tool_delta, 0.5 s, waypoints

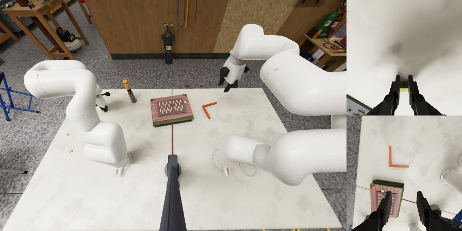R 291 464 495, -1 100 0, 35 0 -94, 50. L -561 765 545, -3 100 -6, 91 0 -41, 16. Camera 794, 0 85 53, 100 0 0

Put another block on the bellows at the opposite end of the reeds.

R500500500 L497505441500500503484
